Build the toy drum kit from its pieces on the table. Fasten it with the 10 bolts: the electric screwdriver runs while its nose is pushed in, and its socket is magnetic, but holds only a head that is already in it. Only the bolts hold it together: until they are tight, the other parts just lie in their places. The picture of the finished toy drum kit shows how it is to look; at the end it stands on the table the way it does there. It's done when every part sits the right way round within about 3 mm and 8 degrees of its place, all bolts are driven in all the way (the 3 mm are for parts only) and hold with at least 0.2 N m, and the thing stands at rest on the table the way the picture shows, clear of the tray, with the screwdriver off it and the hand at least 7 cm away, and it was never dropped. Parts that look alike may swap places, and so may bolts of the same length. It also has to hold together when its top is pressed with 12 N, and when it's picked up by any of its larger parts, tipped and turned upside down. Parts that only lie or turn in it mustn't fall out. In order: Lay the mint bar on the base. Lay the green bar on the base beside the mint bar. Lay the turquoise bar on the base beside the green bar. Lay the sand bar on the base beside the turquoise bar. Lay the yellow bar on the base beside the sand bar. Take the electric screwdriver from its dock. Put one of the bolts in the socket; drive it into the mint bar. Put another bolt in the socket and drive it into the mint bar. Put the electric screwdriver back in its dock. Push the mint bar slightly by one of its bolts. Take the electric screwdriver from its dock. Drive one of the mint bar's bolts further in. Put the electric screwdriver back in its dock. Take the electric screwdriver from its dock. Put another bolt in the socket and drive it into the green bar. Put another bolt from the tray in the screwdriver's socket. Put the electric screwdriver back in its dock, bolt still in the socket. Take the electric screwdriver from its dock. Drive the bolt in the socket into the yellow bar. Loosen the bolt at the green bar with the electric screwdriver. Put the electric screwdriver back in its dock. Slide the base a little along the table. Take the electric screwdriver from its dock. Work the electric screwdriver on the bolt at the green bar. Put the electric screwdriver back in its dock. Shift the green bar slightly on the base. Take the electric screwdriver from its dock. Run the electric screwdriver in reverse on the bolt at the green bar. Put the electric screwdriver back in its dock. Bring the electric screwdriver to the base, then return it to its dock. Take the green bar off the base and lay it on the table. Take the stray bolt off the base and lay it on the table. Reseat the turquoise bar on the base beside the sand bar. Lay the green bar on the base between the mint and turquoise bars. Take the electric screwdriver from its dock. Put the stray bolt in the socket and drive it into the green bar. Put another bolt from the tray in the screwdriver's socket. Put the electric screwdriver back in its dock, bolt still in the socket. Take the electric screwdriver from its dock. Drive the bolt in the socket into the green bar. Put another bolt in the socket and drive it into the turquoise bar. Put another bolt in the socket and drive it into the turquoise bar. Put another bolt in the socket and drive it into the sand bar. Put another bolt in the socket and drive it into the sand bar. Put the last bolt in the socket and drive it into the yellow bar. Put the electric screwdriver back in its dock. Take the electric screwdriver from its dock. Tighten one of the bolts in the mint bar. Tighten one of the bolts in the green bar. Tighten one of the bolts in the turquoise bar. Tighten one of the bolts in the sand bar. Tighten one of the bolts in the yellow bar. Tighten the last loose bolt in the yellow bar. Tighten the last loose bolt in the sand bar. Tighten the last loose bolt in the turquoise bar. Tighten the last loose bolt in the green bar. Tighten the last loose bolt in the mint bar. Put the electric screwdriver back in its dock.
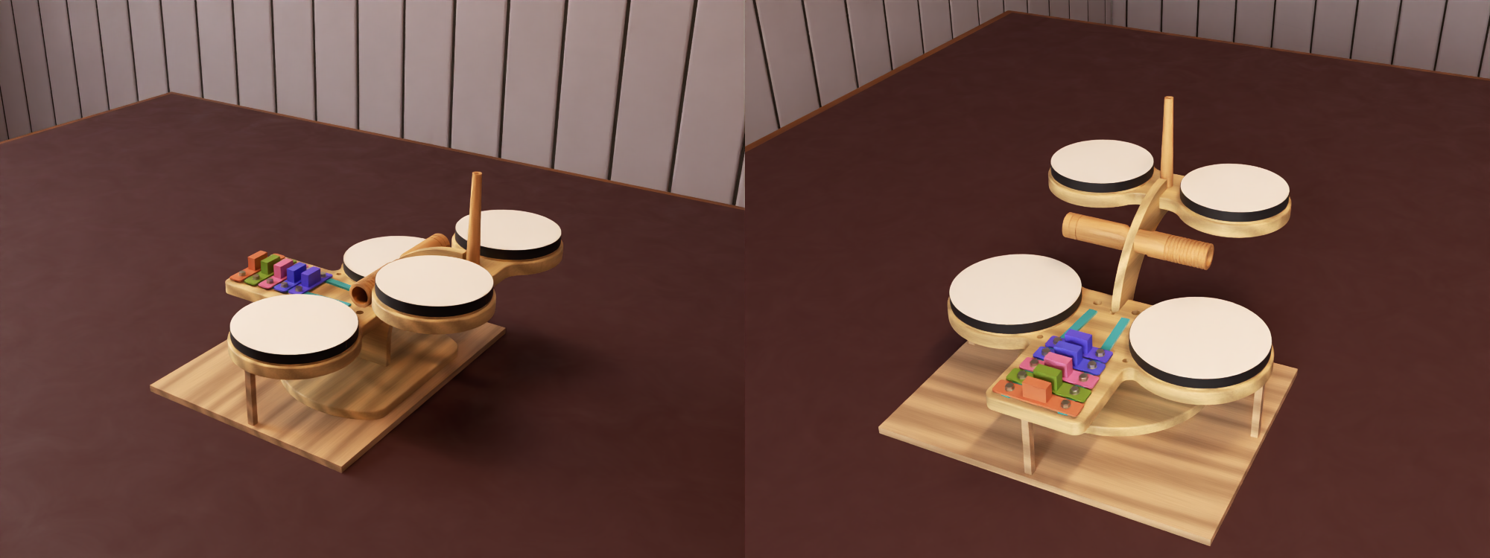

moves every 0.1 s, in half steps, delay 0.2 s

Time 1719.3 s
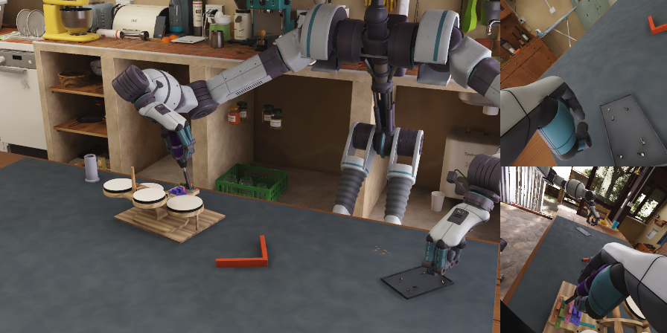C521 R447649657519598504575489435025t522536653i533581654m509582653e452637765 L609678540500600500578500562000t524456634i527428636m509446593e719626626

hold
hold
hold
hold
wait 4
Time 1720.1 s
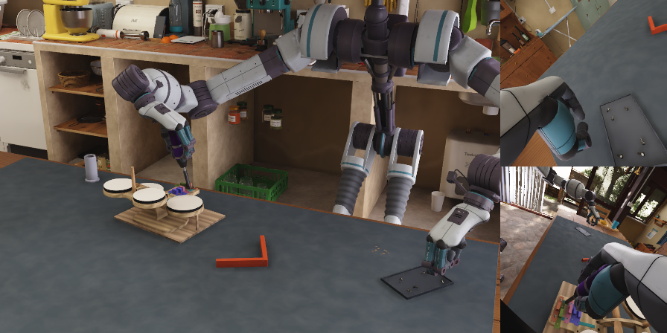C521 R447649657519598504575489435025t522536653i533581654m509582653e452637765 L609678541500600500578500563000t524456634i527428636m509446593e719626626

hold
hold
hold
hold
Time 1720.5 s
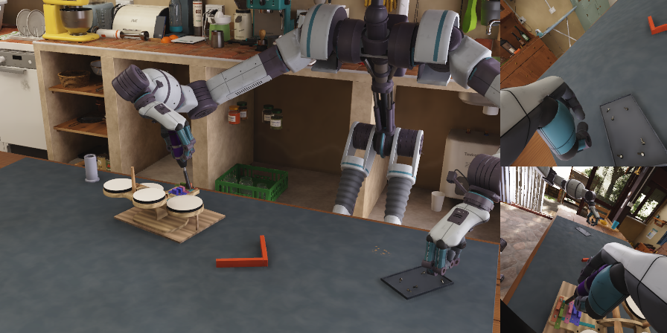C521 R447649657519598504575489435025t522536653i533581654m509582653e452637765 L609678541500600500578500562000t524456634i527428636m509446593e719626626

hold
hold
hold
hold
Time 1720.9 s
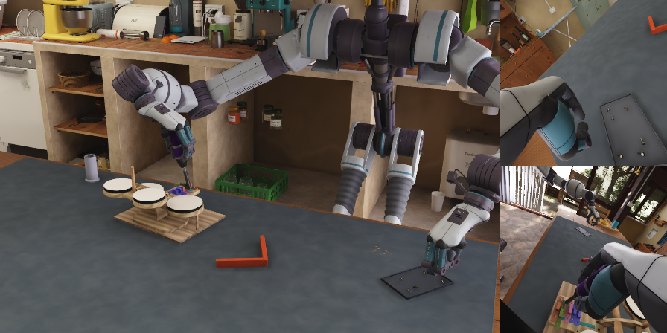C521 R447649657519598504575489435025t522536653i533581654m509582653e452637765 L609678541500600500578500562000t524456634i527428636m509446593e719626626

hold
hold
hold
hold
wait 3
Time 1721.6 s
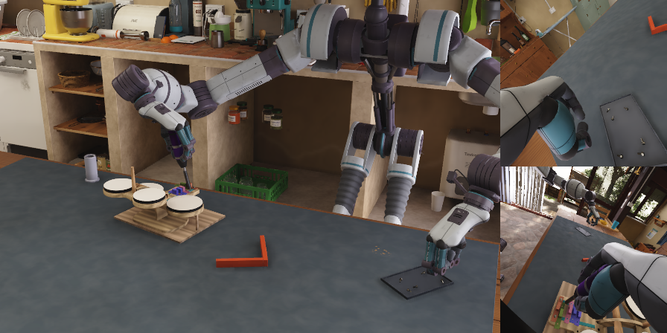C521 R447649657519598504575489435025t522536653i533581654m509582653e452637765 L609678541500600500578500562000t524456634i527428636m509446593e719626626

hold
hold
hold
hold
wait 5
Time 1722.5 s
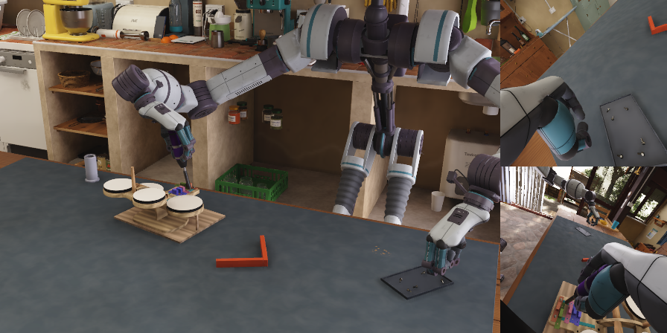C521 R447649657519598504575489435025t522536653i533581654m509582653e452637765 L609678541500600500578500563000t524456634i527428636m509446593e719626626

hold
hold
hold
hold
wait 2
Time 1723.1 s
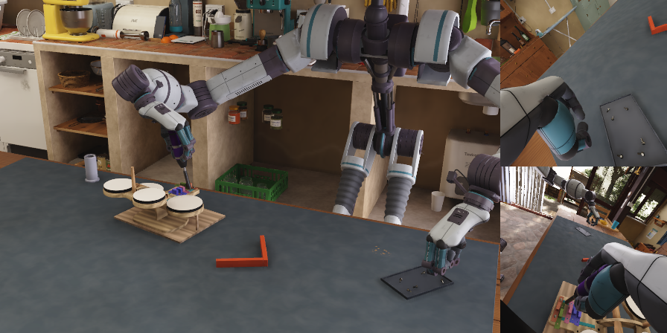C521 R447649657519598504575489435025t522536653i533581654m509582653e452637765 L609678541500600500578500563000t524456634i527428636m509446593e719626626

hold
hold
hold
hold
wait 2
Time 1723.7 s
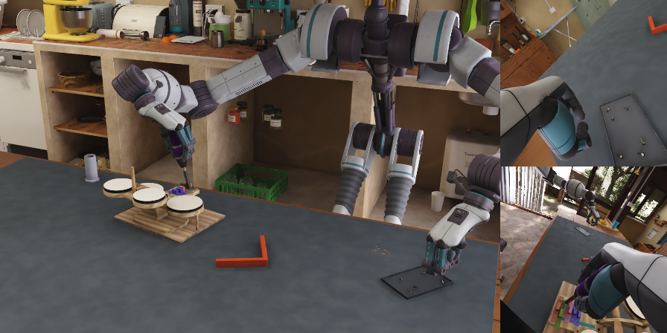C521 R447649657519598504575489435025t522536653i533581654m509582653e452637765 L609678541500600500578500562000t524456634i527428636m509446593e719626626

hold
hold
R500500500
hold
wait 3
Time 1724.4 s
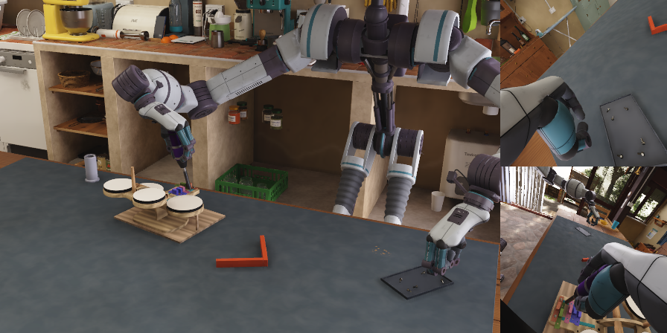C521 R447649657519598504575489435025t522536653i533581654m509582653e452637765 L609678541500600500578500562000t524456634i527428636m509446593e719626626

hold
hold
hold
hold
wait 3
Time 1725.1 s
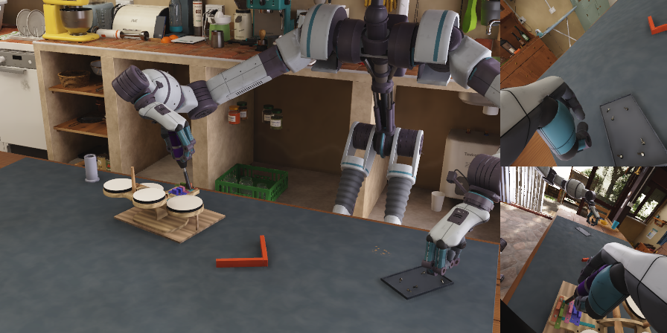C521 R447649657519598504575489435025t522536653i533581654m509582653e452637765 L609678541500600500578500562000t524456634i527428636m509446593e719626626

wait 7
R501498502
R504498502499500503500
R506498501499500506500m500487495
R507500500500500507500
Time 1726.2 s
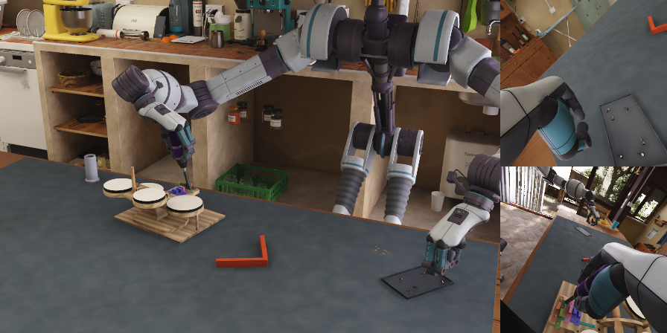C521 R447649657519598504575489435025t522536653i533581654m509582653e452637766 L609678540500600500578500562000t524456634i527428636m509446593e719626626

R509498499500500507500
R509498499501500506500
R507500500501498506500
R507500500499498506500
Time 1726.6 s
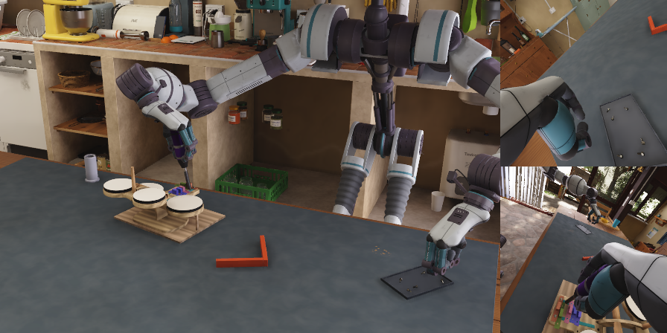C521 R449649657513599504575493435025t522536653i533581654m509582653e452636767 L609678541500600500578500562000t524456634i527428636m509446593e719626626

R508498502499500506500
R508498502501500506500
R509500499501500506500
R509500499499500506500
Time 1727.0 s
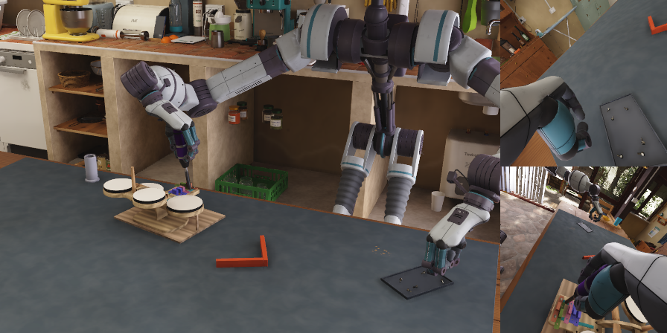C521 R450649657510599504576495435025t522536653i533581654m509582653e452636768 L609678541500600500578500562000t524456634i527428636m509446593e719626626

R507498500499500506500
R507498500500500507500
R509500499
R509500499500500504500
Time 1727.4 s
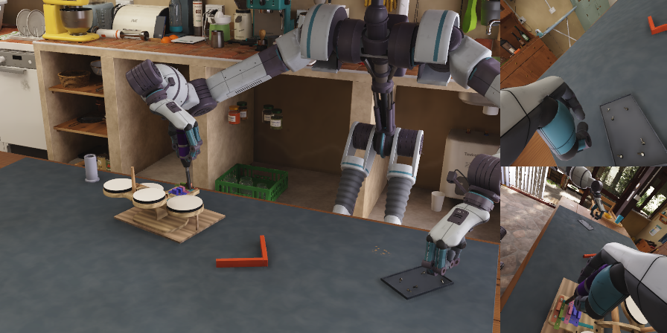C521 R451649657505600504576499435025t522536653i533581654m509582653e451635769 L609678541500600500578500562000t524456634i527428636m509446593e719626626

R508498502500498507500
R508498502500498507500
R508500502499500506500
R509500499500500504500
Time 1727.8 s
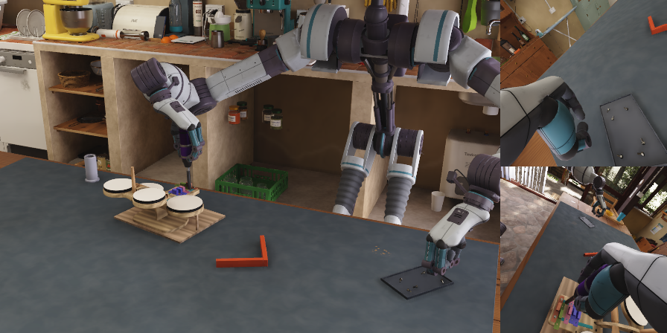C521 R452649657500600504576502435025t522536653i533581654m509582653e451635769 L609678541500600500578500562000t524456634i527428636m509446593e719626626

R507500500500500504500
R504498500
hold
hold
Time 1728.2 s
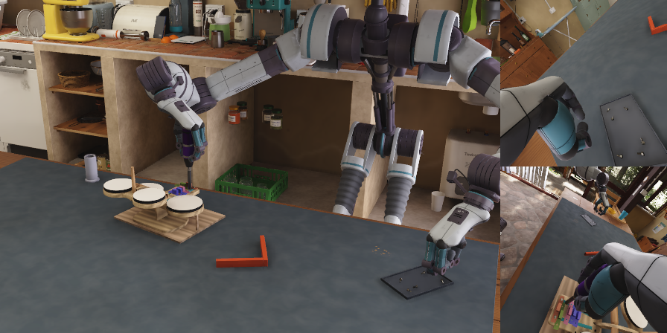C521 R454648657497600504576505435025t522536653i533581654m509582653e451635770 L609678541500600500578500562000t524456634i527428636m509446593e719626626

R500500500
Ri499490497
hold
hold
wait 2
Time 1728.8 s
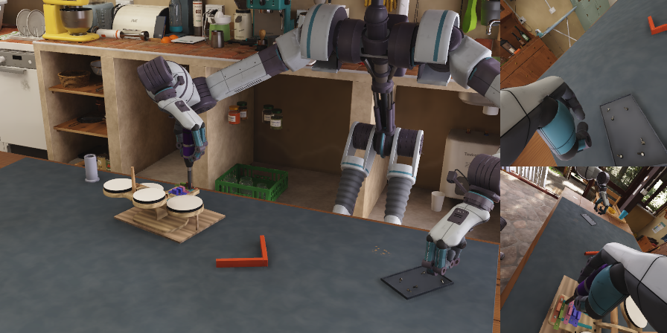C521 R454649657497600504576505435025t522536653i533581654m509582653e451635770 L609678541500600500578500562000t524456634i527428636m509446593e719626626

hold
hold
hold
hold
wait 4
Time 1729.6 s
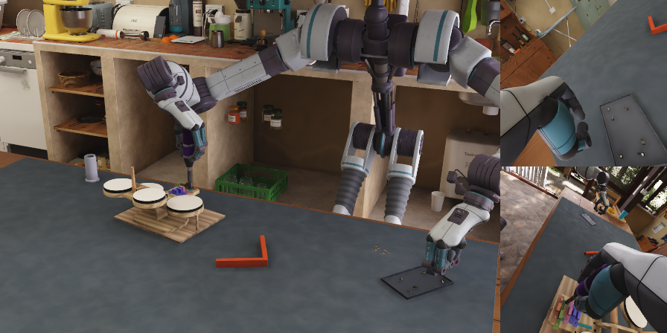C521 R454649657497600504576505435025t522536653i533581654m509582653e451635770 L609678541500600500578500562000t524456634i527428636m509446593e719626626

hold
hold
hold
hold
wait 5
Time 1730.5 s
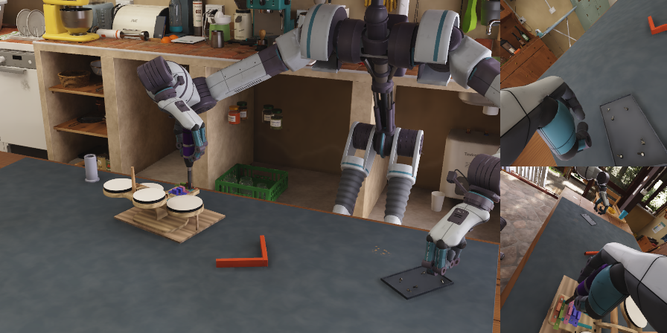C521 R454649657497600504576505435025t522536653i533581654m509582653e451635770 L609678541500600500578500562000t524456634i527428636m509446593e719626626

hold
hold
hold
hold
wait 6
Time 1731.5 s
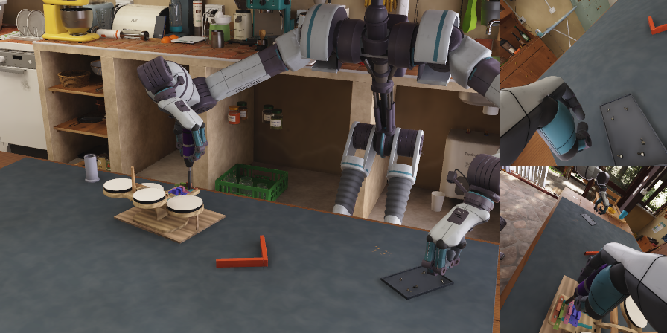C521 R454649657497600504576505435025t522536653i533581654m509582653e451635770 L609678541500600500578500563000t524456634i527428636m509446593e719626626

hold
hold
hold
hold
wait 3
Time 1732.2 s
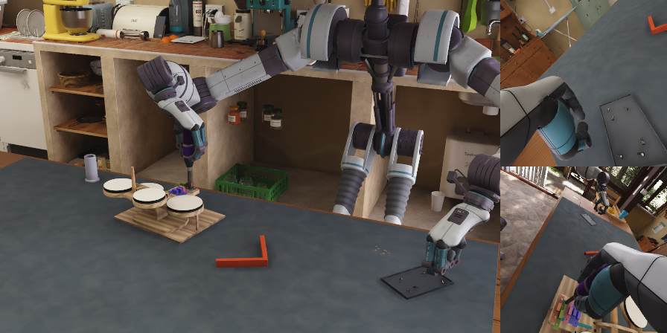C521 R454649657497600504576505435025t522536653i533581654m509582653e451635770 L609678541500600500578500562000t524456634i527428636m509446593e719626626

hold
hold
hold
hold
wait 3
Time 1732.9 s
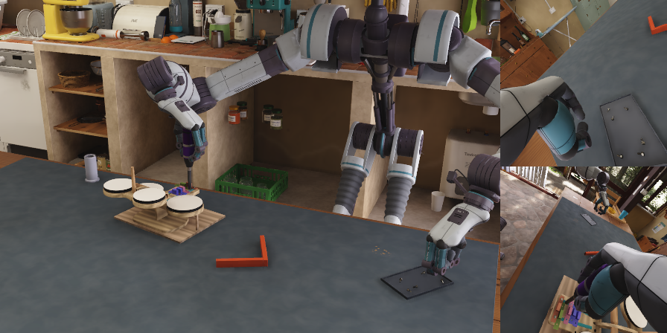C521 R454649657497600504576505435025t522536653i533581654m509582653e451635770 L609678541500600500578500562000t524456634i527428636m509446593e719626626

hold
hold
hold
hold
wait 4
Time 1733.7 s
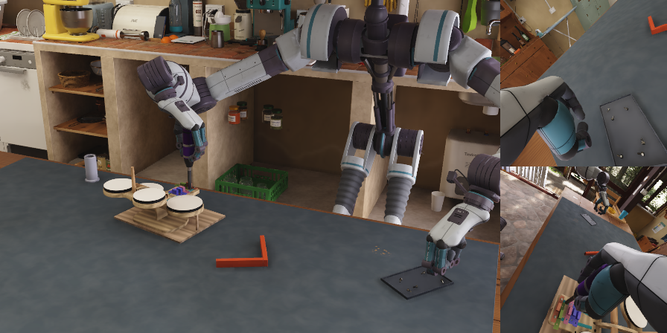C521 R454649657497600504576505435025t522536653i533581654m509582653e451635770 L609678541500600500578500562000t524456634i527428636m509446593e719626626

hold
hold
R502500499500502500500
R503500501500514500500
R503500501500526500500t503528490
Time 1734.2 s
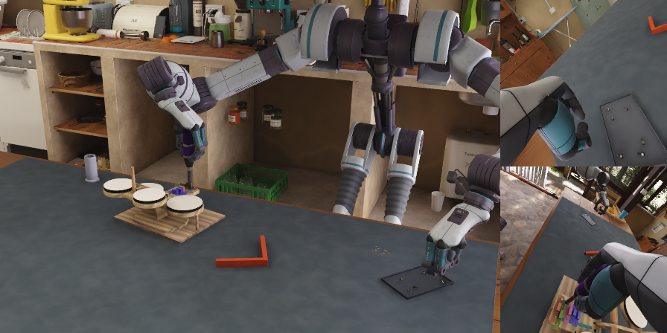C521 R454649657497600504576505435025t522536653i533581654m509582653e451635770 L609678541500600500578500562000t524456634i527428636m509446593e719626626

R503500501500532500500
R503500501500534500500
R503498501500534500500
R503500501500534500500
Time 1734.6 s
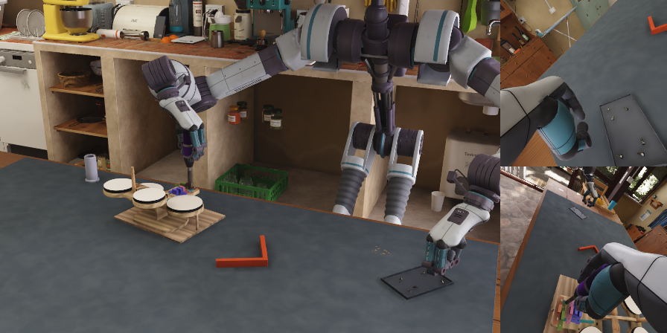C521 R454648657498600505560505420025t522536653i533581654m509582653e451634775 L609678541500600500578500562000t524456634i527428636m509446593e719626626

R503500501499534498500
R503500501499534498500
R503498501500534500500
R503500501500532500500
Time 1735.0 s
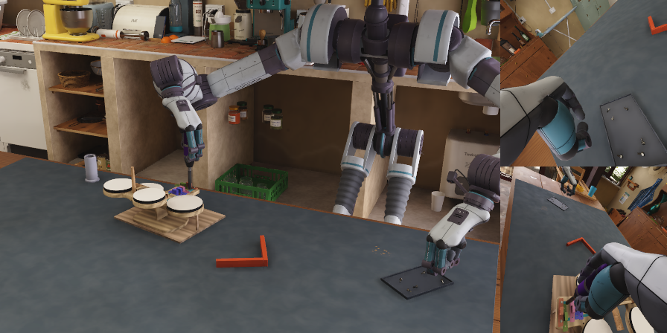C521 R454649657499600505539505408025t522536653i533581654m509582653e452634780 L609678541500600500578500562000t524456634i527428636m509446593e719626626

R502500499500520500500
R502500499500506500500
R502500499500488500500
R501500502500474500500
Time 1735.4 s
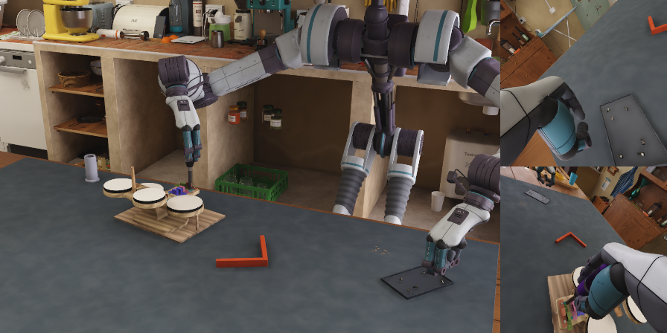C521 R454648657500600505525505403025t522536653i533581654m509582653e452633783 L609678541500600500578500563000t524456634i527428636m509446593e719626626

R501500502499466498500i498489497
R501498502499466498500
R500500500502466499500
R500500500502466499500
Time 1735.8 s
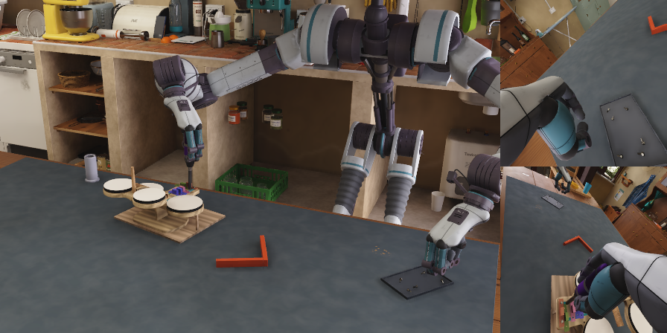C521 R454648657498600504548504412025t523536653i533581654m509582653e452633780 L609678541500600500578500562000t524456634i527428636m509446593e719626626

R500500500500466500500
R500500500500468500500
R500500500502468499500
R500500500502468499500t501528491
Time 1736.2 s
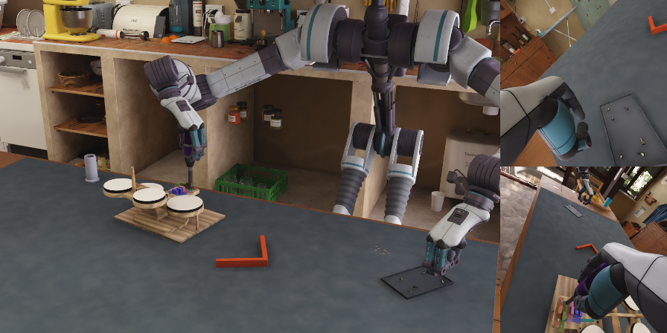C521 R454648657497600504565505424025t524536653i533581654m509582653e451634775 L609678541500600500578500563000t524456634i527428636m509446593e719626626

R500500500500480500500
hold
hold
hold
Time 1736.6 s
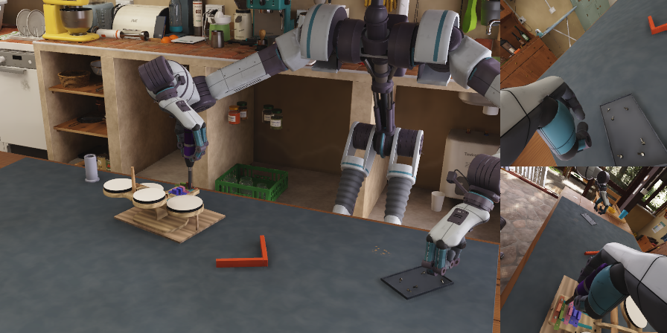C521 R454648657496600504576505435025t524536653i533581654m509582653e451634771 L609678540500600500578500562000t524456634i527428636m509446593e719626626

R502500499
Rt500528490
Re498494504
hold
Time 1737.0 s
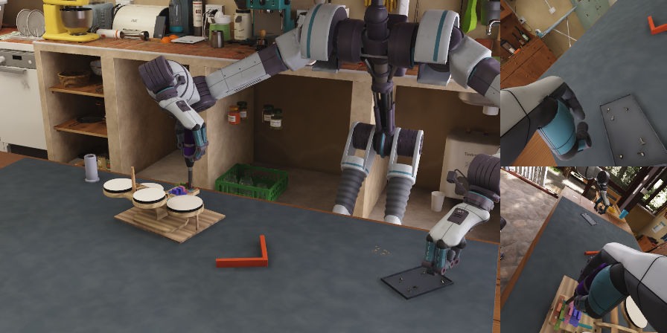C521 R454648657496600504576505435025t523536653i533581654m509582653e451634771 L609678541500600500578500562000t524456634i527428636m509446593e719626626

hold
hold
hold
hold
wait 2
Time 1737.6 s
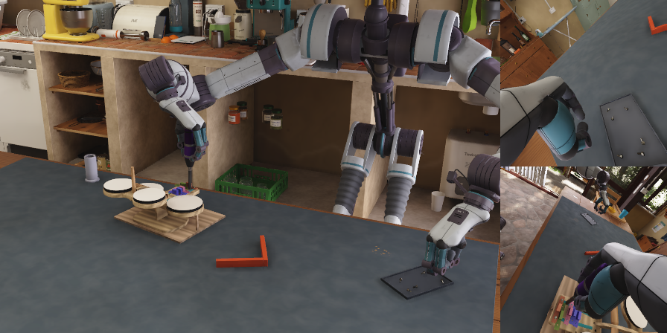C521 R454648657496600504575505435025t523536653i533581654m509582653e450633771 L609678541500600500578500563000t524456634i527428636m509446593e719626626

hold
hold
hold
hold
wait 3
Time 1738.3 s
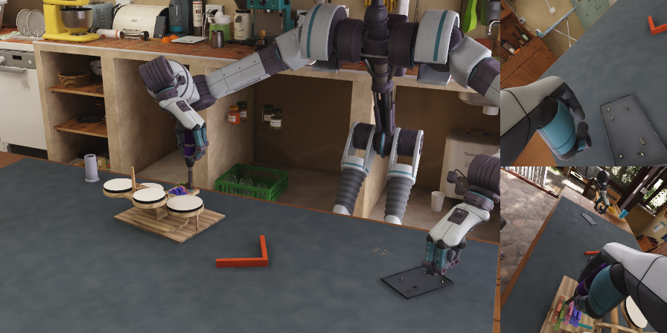C521 R454648657496600504575505435025t523536653i533581654m509582653e450633771 L609678541500600500578500562000t524456634i527428636m509446593e719626626

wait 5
R500500500499504498500
R502500499499518498500
R502500499500530500500
R502500499500534500500
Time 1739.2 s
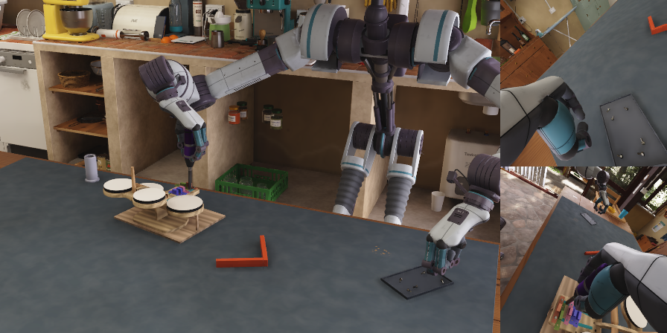C521 R454648657497600504574505433025t522536653i533581654m509582653e450633772 L609678541500600500578500562000t524456634i527428636m509446593e719626626

R503500498499532498500
R503500498499532498500
R503500501498534501500i498490497
R503500501498534501500
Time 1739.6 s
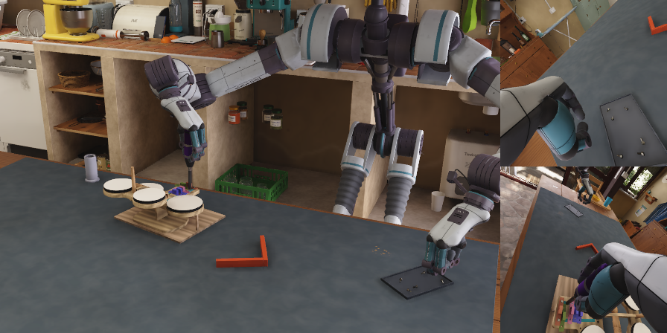C521 R455648657498600505556505417025t521536653i533581654m509582653e451632778 L609678541500600500578500562000t524456634i527428636m509446593e719626626

R503500501499534498500
R502498499499534498500
R502500499499528498500
R502500499
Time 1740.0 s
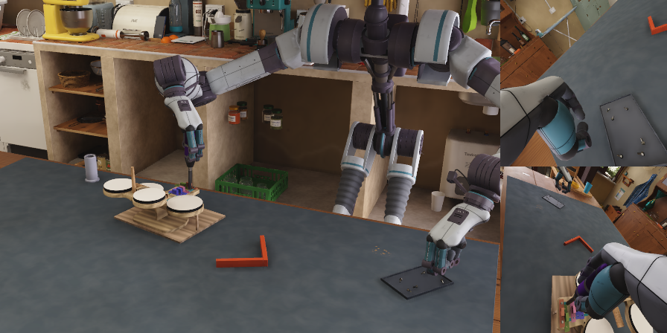C521 R455648657499600505534505406025t521536653i533581654m509582653e451631783 L609678541500600500578500563000t524456634i527428636m509446593e719626626

R502500499500498500500
R500500500500482500500t503528490
R501500502500470500500
R501500502499466498500
